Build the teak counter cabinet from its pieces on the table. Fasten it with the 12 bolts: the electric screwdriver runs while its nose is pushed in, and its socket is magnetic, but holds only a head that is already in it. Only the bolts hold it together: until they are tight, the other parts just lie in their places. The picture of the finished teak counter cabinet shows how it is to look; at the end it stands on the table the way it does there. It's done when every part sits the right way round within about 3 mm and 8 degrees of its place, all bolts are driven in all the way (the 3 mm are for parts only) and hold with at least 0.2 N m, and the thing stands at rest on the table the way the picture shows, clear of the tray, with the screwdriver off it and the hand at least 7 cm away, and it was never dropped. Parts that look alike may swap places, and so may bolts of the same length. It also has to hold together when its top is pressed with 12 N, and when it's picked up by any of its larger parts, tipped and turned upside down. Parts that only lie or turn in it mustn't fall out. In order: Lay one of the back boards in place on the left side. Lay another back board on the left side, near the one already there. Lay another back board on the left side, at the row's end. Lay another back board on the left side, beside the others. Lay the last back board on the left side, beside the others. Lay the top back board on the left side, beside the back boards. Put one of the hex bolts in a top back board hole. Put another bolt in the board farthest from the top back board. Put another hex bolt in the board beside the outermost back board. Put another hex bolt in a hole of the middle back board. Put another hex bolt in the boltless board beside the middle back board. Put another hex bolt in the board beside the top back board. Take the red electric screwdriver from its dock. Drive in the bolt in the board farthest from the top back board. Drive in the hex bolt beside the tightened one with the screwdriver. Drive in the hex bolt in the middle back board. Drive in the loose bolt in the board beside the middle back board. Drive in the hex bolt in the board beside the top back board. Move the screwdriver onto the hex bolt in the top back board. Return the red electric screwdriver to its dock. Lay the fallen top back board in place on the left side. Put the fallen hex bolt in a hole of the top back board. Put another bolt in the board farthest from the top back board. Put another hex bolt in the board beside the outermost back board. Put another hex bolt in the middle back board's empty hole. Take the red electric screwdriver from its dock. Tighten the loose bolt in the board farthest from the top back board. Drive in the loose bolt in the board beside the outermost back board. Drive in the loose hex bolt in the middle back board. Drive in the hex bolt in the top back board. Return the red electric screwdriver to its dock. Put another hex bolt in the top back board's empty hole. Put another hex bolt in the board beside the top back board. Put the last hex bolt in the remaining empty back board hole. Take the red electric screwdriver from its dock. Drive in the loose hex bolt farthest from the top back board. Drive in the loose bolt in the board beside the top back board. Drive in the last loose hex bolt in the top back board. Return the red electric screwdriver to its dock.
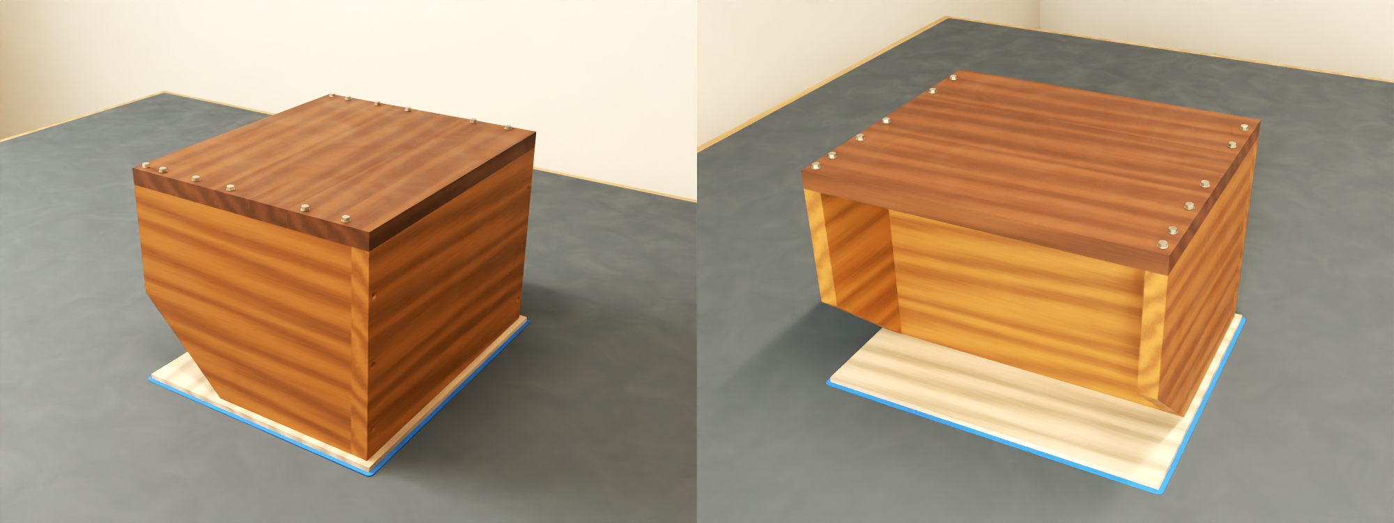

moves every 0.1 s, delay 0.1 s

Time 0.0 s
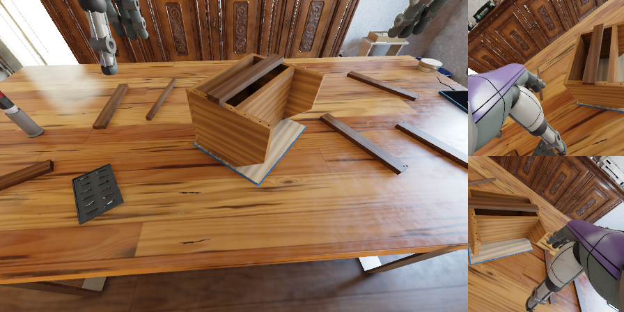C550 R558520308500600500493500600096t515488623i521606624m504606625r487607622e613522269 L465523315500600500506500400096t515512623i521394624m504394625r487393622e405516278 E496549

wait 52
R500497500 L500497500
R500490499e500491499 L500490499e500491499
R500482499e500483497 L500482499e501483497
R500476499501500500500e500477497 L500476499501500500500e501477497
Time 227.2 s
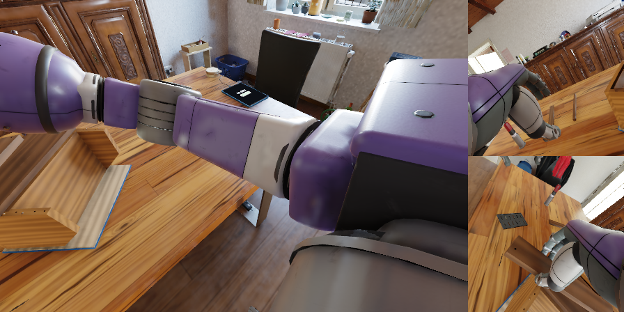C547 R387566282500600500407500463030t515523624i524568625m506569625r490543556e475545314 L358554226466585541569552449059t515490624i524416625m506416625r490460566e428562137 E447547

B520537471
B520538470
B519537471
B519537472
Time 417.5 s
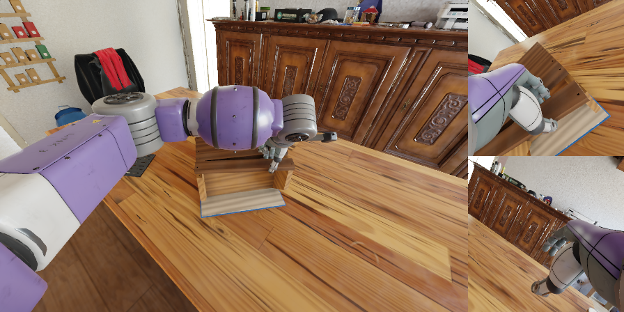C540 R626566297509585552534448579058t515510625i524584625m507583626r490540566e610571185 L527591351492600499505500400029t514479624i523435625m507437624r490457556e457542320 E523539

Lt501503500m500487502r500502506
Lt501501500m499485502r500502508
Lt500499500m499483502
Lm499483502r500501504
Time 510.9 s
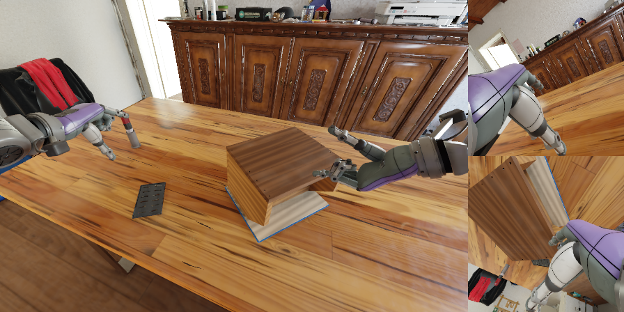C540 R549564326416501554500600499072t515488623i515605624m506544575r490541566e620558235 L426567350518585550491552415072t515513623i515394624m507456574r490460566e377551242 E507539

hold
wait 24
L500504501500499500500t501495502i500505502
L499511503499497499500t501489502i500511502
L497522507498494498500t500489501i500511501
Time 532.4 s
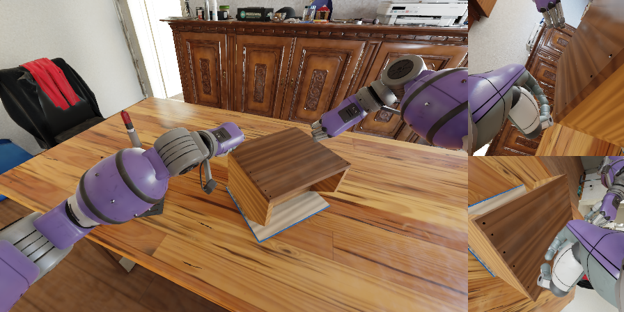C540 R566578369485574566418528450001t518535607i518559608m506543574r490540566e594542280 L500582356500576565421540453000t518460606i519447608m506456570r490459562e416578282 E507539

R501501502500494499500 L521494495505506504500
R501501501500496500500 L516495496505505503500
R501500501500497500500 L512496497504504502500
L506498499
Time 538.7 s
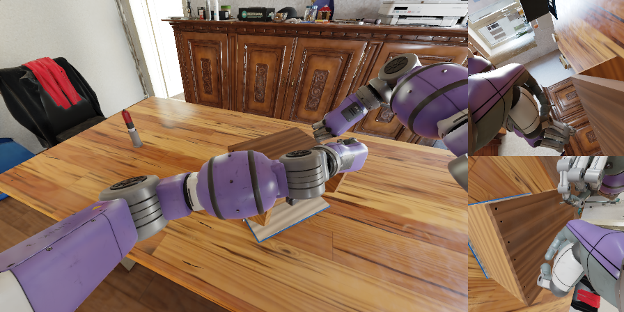C540 R566579370476574563427529438001t518535607i518559608m506543574r490540566e584539286 L565572344522524595402500522000t518460606i519447608m506456570r490459562e458570297 E507539

B498478514
B497474517
B497470520
B497468521
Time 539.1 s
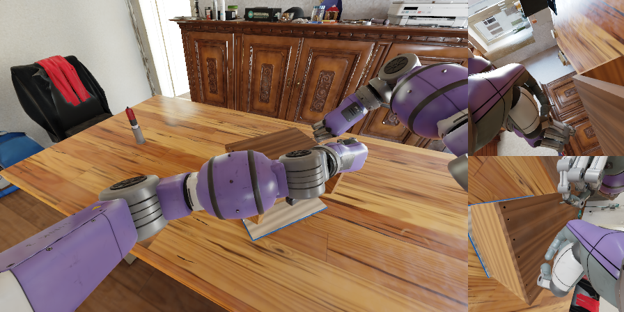C540 R566579370476574563427529438001t518535607i518559608m506543574r490540566e583539286 L565572344522524595402500522000t518460606i519447608m506456570r490459562e458570298 E507539

B497466522
B497464524
B497464525
B496464524
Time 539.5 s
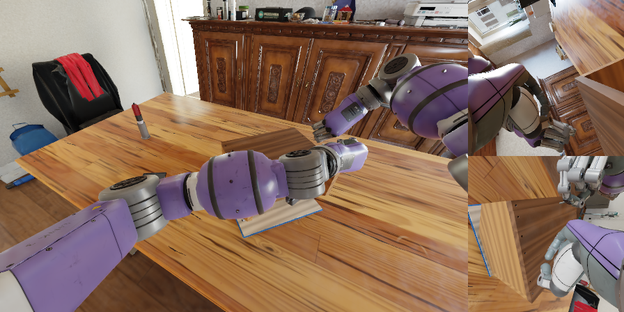C540 R566579370476574563427529438001t518535607i518559608m506543574r490540566e583539286 L565572344522524595402500522000t518460606i519447608m506456570r490459562e457570298 E507539

B496464523
B497466523
B497467522
B497470520
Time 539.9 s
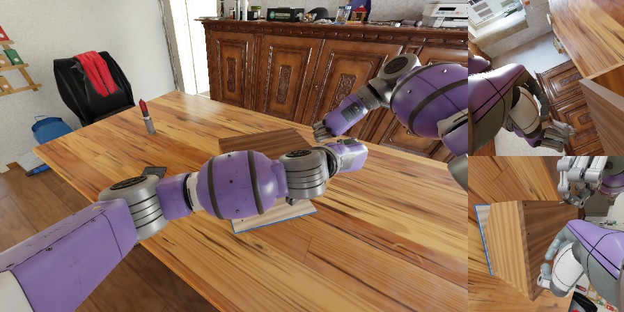C540 R566579370476574563427529438001t518535607i518559608m506543574r490540566e582539286 L565572344522524595402500522000t518460606i519447608m506456570r490459562e457570298 E507539

B497474517
B498478515
B498482512
B499487509
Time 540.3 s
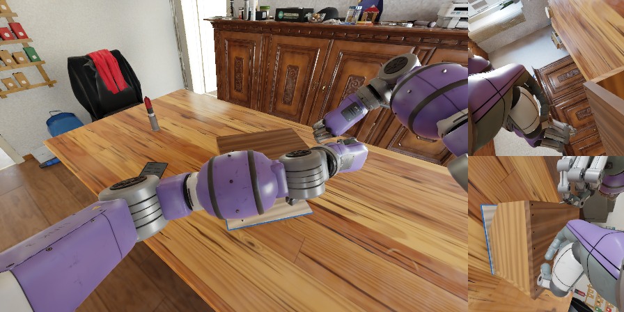C540 R566579370476574563427529438001t518535607i518559608m506543574r490540566e583539286 L565572344522524595402500522000t518460606i519447608m506456570r490459562e458570298 E507539

B499492505
hold
hold
hold
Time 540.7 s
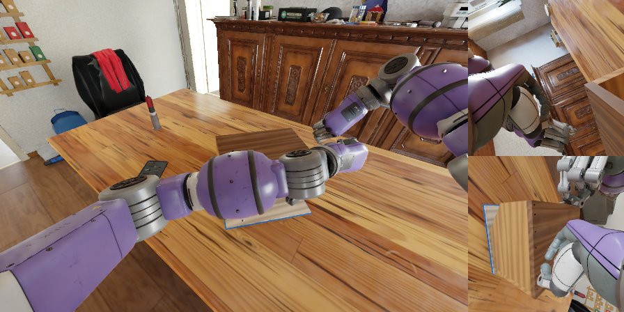C540 R566579370476574563427529438001t518535607i518559608m506543574r490540566e583539286 L565572344522524595402500522000t518460606i519447608m506456570r490459562e458570297 E507539

hold
hold
hold
hold
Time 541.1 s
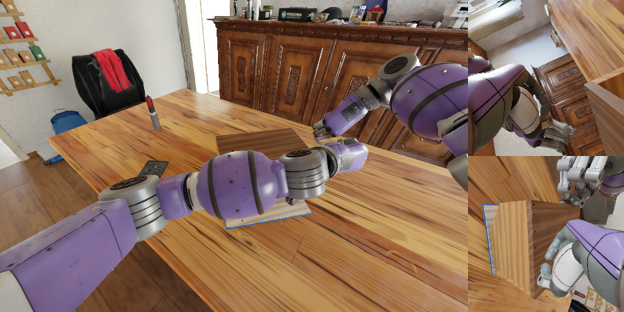C540 R566579370476574563427529438001t518535607i518559608m506543574r490540566e584539286 L565572344522524595402500522000t518460606i519447608m506456570r490459562e458570297 E507539

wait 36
L500502500
L500505500m500500501
L500509500r500500501
L500511500
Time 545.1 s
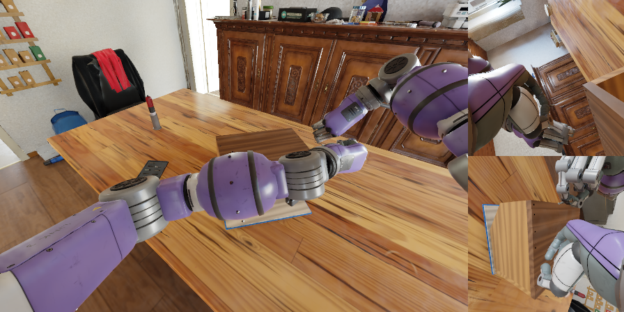C540 R566579370476574563427529438001t518535607i518559608m506543574r490540566e584539286 L565573344522524595402500522000t518460606i519447608m506456570r490459562e458571297 E507539

L500514500
L500515499
L500515499m500500501
L500514499
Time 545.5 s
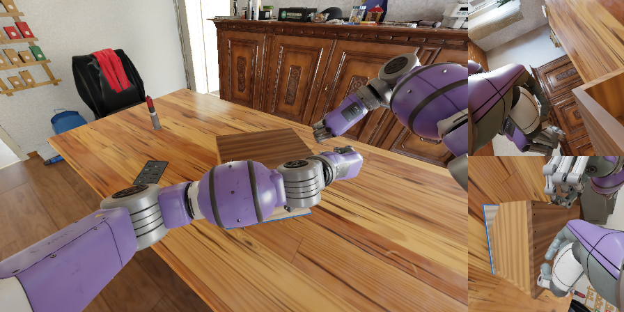C540 R566579370476574563427529438001t518535607i518559608m506543574r490540566e584539286 L565579344521524595402500522000t518460606i519447608m507456571r490459563e458574295 E507539

L500513500
L500512501
L500509501t500500499
L500506500
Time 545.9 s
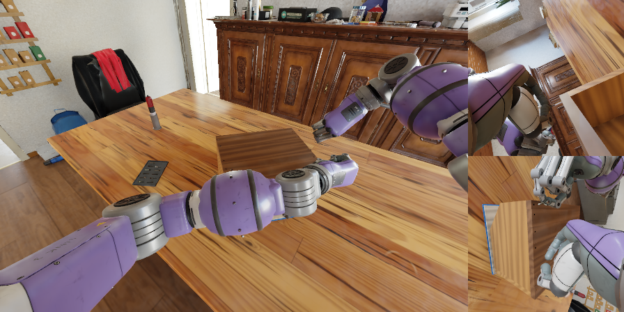C540 R566579370476574563427529438001t518535607i518559608m506543574r490540566e584539286 L565585344521524595402500522000t518460606i519447608m507456571r490459563e458577293 E507539

Lt499500500
Lt500500501
hold
hold
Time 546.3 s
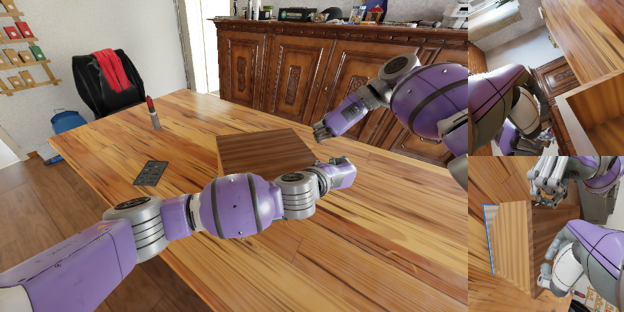C540 R566579370476574563427529438001t518535607i518559608m506543574r490540566e584539286 L565586344522524595402500522000t517461606i519447608m507456571r490459563e458578292 E507539

hold
hold
Lt500499499
hold
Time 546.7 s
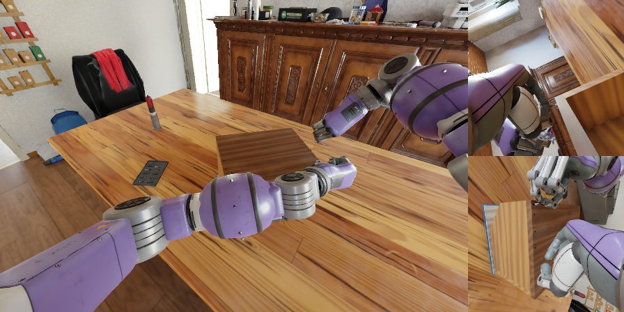C540 R566579370476574563427529438001t518535607i518559608m506543574r490540566e584539286 L565586344522524595402500522000t518461606i519448608m507456571r490459563e458578292 E507539

hold
hold
hold
hold
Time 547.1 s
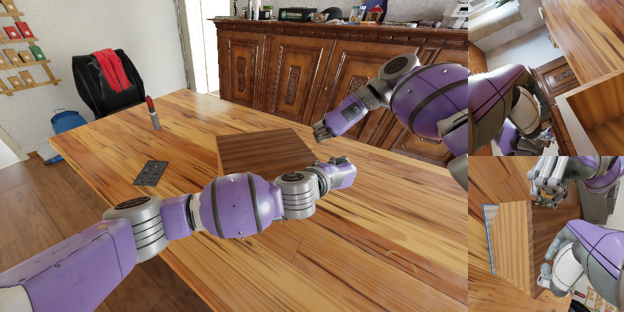C540 R566579370476574563427529438001t518535607i518559608m506543574r490540566e584539286 L565586344522524595402500522000t518461606i519448608m507456571r490459563e458578292 E507539

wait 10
L501501500
hold
L501501500
hold
hold
hold
hold
hold
hold
hold
